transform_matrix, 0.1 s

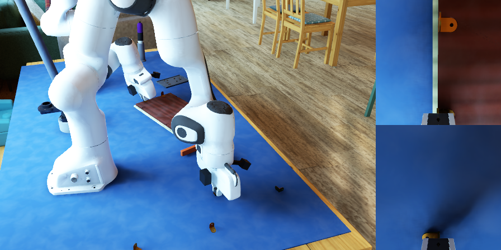R 403 -587 21, 0 0 -100, 15 -99 0, 0. L 321 115 34, 25 9 -96, 34 -94 0, 0. Camera 60 -1442 758, 25 84 -49, 96 -29 -2
right matrix: 0.989 0.147 -0.002 0.403 0.147 -0.989 -0.001 -0.587 -0.002 0.001 -1.000 0.021; gripper: 0.000
left matrix: 0.906 0.341 0.250 0.321 0.330 -0.940 0.086 0.115 0.264 0.005 -0.964 0.034; gripper: 0.000

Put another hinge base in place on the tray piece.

right matrix: 0.989 0.147 0.000 0.403 0.147 -0.989 -0.002 -0.587 -0.001 0.002 -1.000 0.021
left matrix: 0.914 0.341 0.218 0.319 0.335 -0.940 0.069 0.115 0.229 0.010 -0.973 0.035
